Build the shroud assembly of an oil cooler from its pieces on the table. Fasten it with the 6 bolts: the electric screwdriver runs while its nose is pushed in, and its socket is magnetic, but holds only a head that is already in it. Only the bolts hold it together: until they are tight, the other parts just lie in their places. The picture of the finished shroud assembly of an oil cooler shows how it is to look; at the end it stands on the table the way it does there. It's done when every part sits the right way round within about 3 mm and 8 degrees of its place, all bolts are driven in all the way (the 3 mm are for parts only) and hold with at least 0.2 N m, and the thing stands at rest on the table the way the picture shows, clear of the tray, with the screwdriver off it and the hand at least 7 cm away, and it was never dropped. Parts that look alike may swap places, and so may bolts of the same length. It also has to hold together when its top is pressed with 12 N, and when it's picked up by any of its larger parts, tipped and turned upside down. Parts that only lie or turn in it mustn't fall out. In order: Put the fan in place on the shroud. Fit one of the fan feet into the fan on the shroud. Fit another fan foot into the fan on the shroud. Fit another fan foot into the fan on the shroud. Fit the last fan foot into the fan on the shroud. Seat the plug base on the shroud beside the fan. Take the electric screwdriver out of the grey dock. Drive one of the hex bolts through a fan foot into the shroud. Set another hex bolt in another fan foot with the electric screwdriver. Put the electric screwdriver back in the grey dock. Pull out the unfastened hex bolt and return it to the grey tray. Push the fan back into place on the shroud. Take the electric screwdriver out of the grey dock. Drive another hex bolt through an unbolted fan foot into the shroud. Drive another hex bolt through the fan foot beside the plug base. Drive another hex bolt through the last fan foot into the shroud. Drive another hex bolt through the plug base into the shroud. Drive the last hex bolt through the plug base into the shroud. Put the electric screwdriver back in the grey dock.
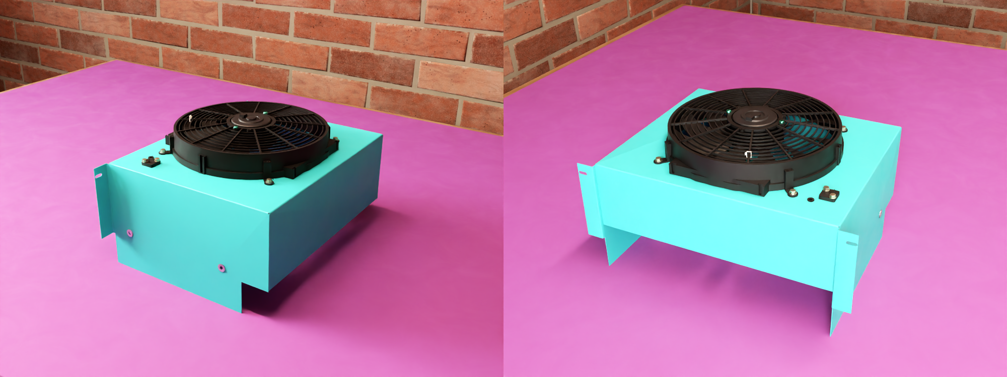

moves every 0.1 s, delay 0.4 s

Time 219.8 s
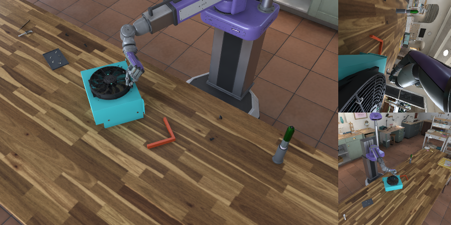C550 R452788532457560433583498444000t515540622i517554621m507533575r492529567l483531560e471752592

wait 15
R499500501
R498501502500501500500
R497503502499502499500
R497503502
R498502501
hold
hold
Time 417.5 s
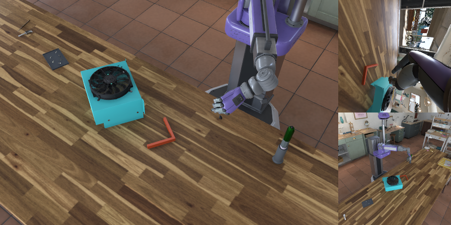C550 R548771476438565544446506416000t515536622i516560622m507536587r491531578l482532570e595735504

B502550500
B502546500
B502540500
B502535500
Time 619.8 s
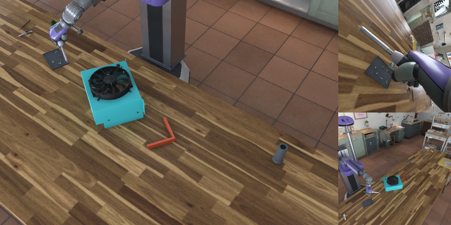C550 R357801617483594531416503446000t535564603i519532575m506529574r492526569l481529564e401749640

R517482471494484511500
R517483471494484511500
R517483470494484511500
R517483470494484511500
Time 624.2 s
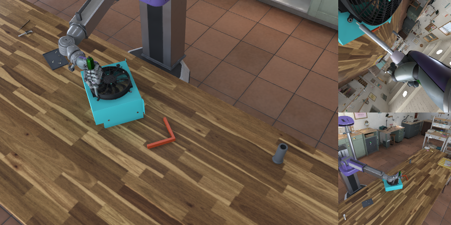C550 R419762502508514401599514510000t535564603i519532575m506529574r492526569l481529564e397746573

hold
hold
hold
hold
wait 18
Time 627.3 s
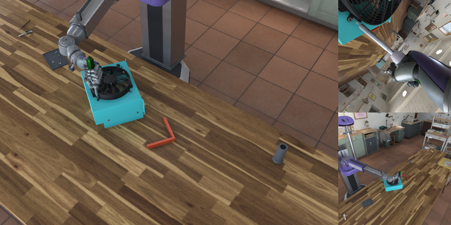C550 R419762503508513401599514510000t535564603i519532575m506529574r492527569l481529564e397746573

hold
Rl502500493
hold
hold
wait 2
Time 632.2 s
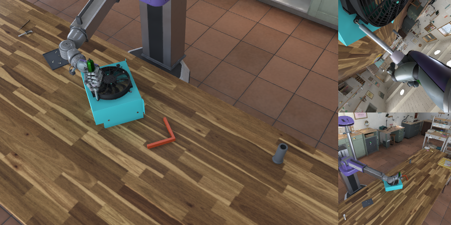C550 R419765502508509401599513509000t535564603i519532575m506529574r492527569l482529564e396751573

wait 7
R501499502
hold
R500500502
hold
Rl502502494
hold
hold
Rl502501493
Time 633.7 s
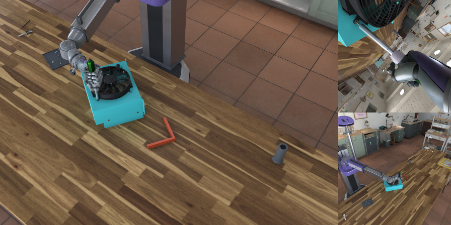C550 R419766502508509401599513509000t535564603i519532575m506529574r492527569l482529564e397752573

hold
hold
hold
hold
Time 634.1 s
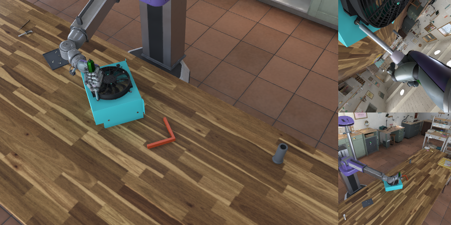C550 R419766502508509401599513509000t535564603i519532575m506529574r492527569l482529565e397752573

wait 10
Rl502500493
hold
hold
hold
hold
hold
hold
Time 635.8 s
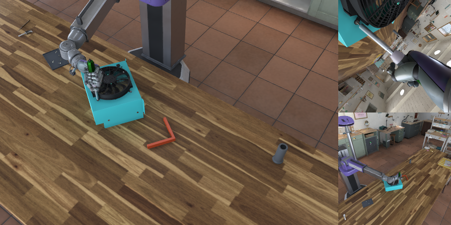C550 R419766502508509401599513509000t535564603i519532575m506529574r492527569l482529564e397752573

hold
Rl502501493
hold
hold
R501498502
hold
R501498502
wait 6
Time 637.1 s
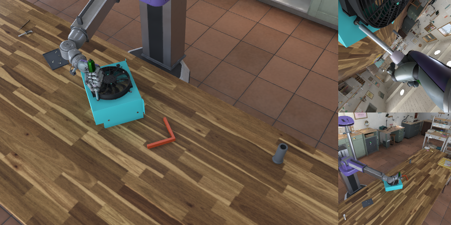C550 R419766503508509401599514509000t535564603i519532575m506529574r492527569l482529564e397752573

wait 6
Rl502502493
hold
hold
hold
Rl502501493
hold
hold
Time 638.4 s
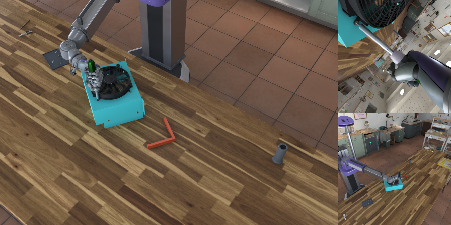C550 R419766503508509401599514509000t535564603i519532575m506529574r492527569l482529564e397752573

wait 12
R501498502l502500493
R501499502
R501500502
R500501502
Rt499502499
hold
R500499501
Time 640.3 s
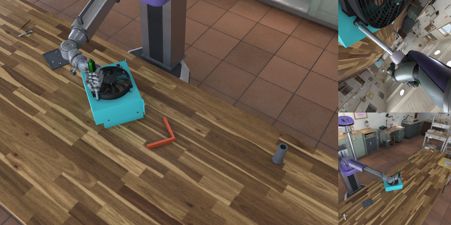C550 R419766503508509401599514509000t535564603i519532575m506529574r492527569l481529564e397752574

hold
hold
hold
hold
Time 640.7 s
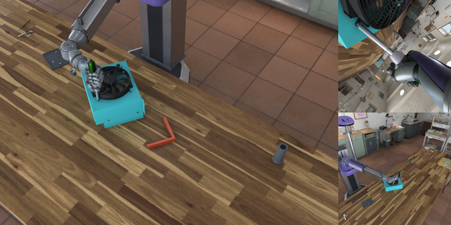C550 R419767503508509401599514509000t535564603i519532575m506529574r492527569l481529564e397753573

Rt499503499l502501493
Rt499502499
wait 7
Rl502501494
hold
hold
hold
hold
hold
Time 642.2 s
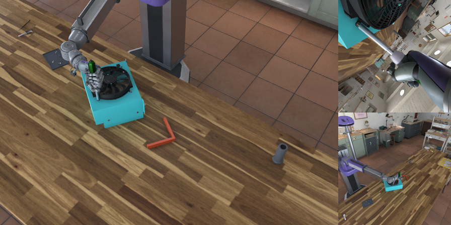C550 R419767503508509401599514509000t535564603i519532575m506529574r492527569l481529564e397753573

hold
hold
hold
hold
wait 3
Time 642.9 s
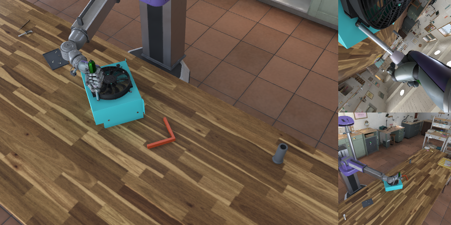C550 R419767503508509401599514509000t535564603i519532575m506529574r492527569l481529564e397753573

hold
Rl502502493
hold
hold
Rl502501493
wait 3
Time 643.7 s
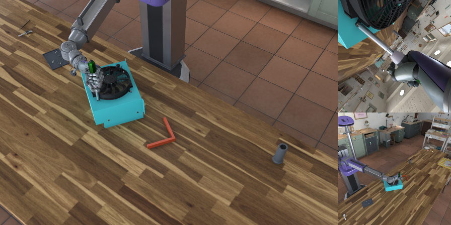C550 R419767503508509401599514509000t535564603i519532575m506529574r492527569l481529564e397753573

hold
hold
hold
hold
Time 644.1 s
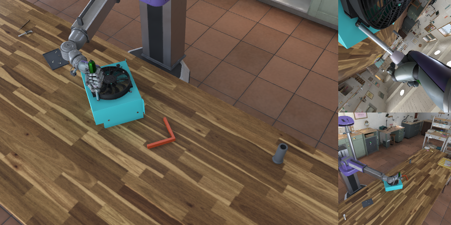C550 R419767503508509401599514509000t535564603i519532575m506529574r492527569l481529564e397753573

hold
hold
hold
hold
Rl502500493
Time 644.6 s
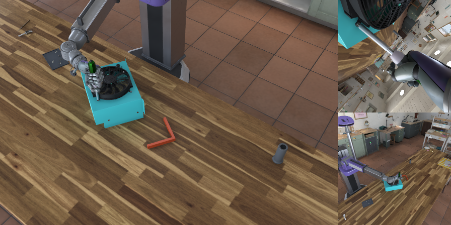C550 R419767503508509401599514509000t535564603i519532575m506529574r492527569l481529564e397753573

hold
hold
hold
hold
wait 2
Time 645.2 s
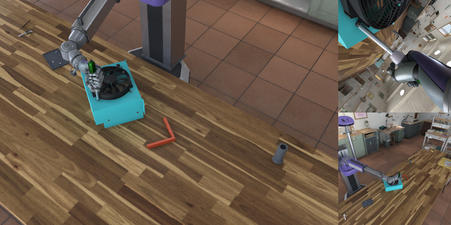C550 R419767503508509401599514509000t535564603i519532575m506529574r492527569l481529564e397753573

hold
hold
hold
hold
hold
hold
hold
hold
hold
hold
hold
hold
hold
hold
Rl502501494
hold
hold
hold
hold
hold
hold
hold
Rl502501493
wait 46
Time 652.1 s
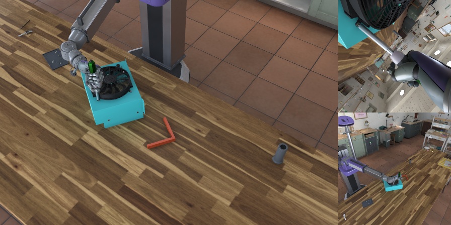C550 R419767503508509401599514509000t535564603i519532575m506529574r492527569l481529564e397753573

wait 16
Rl502502493
hold
hold
Rl502501493
hold
hold
hold
hold
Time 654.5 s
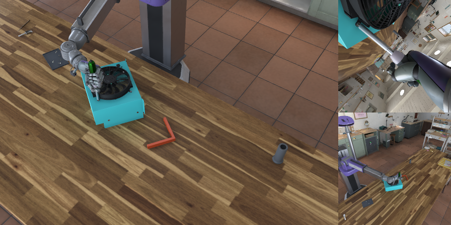C550 R419767503508509401599514509000t535564603i519532575m506529574r492527569l481529564e397753573

hold
hold
hold
hold
hold
hold
Rl502500493
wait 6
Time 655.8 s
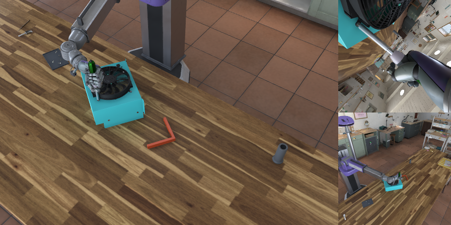C550 R419767503508509401599514509000t535564603i519532575m506529574r492527569l481529564e397753573

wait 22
Rl502501494
hold
hold
hold
hold
hold
hold
Rl502501493
hold
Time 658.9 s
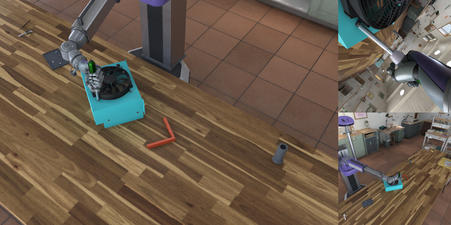C550 R419767503508509401599514509000t535564603i519532575m506529574r492527569l481529564e397753573

hold
hold
hold
hold
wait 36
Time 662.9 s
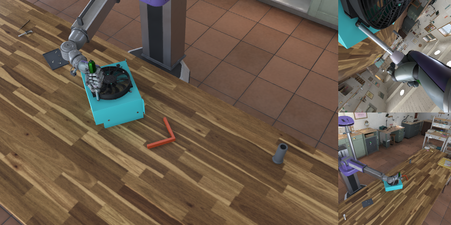C550 R419767503508509401599514509000t535564603i519532575m506529574r492527569l481529564e397753573

hold
R500500502
R500501502
R500502502
R500503501
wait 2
R499501502
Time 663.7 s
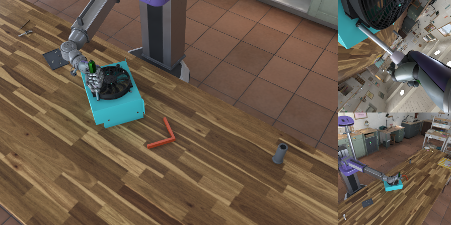C550 R420767503508509401599514509000t535564603i519532575m506529574r492527569l481529564e397753573

hold
R499501501
R500501501l502501493
hold
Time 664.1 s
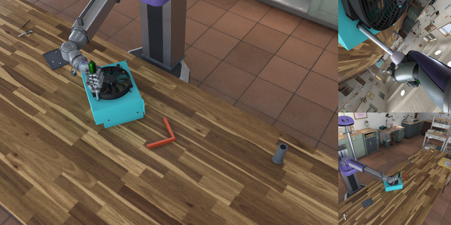C550 R420768503508510401599514509000t535564603i519532575m506529574r492527569l481529564e397753573

R500502502
hold
R499501501l502501494
hold
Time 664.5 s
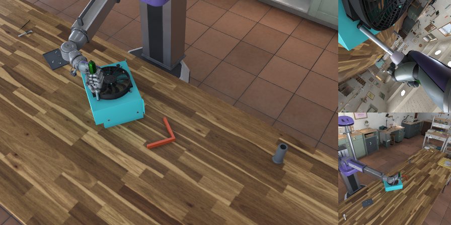C550 R420768503508511401599514509000t535564603i519532575m506529574r492527569l481529564e397753573

hold
hold
hold
hold
